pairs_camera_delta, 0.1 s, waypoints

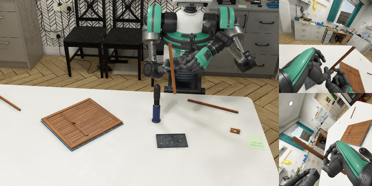R 146 -100 1419, -18 56 -81, -97 3 23, 0, tips 17 35 106, 19 54 108, 7 45 63, -10 43 56, -22 42 51. L 187 -119 1395, -81 39 44, 20 -53 82, 7, tips 17 -31 106, 18 -63 108, 7 -44 74, -10 -40 66, -21 -39 59. Base. Camera 1027, 0 -85 -53

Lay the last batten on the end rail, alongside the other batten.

R: position x=-36 y=-22 z=-2 rotation rx=+7.0 ry=-4.4 rz=+0.2 thumb thumb_x=+0 thumb_y=+4 thumb_z=-2 index index_x=+1 index_y=-6 index_z=-3 middle middle_x=+0 middle_y=+0 middle_z=+1 ring ring_x=+0 ring_y=+0 ring_z=+0 little little_x=+0 little_y=+0 little_z=+0 | L: position x=-6 y=+0 z=+3 rotation rx=-2.1 ry=+1.9 rz=-1.1 grip=+1 thumb thumb_x=+0 thumb_y=+0 thumb_z=+0 middle middle_x=+0 middle_y=+0 middle_z=+0 ring ring_x=+0 ring_y=+0 ring_z=+0 little little_x=+0 little_y=+0 little_z=+0 | base forward=+0 left=+0 turn_left=+0.0
